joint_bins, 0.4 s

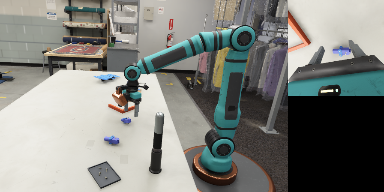R joints 8 -4 120 0 64 -40, 577 -67 53, 0 0 -100, -54 84 0, 79. Base. Camera 688 991 534, -16 -93 -34, -99 15 5

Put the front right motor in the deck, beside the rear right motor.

120 144 113 119 162 136 155 128 128 128
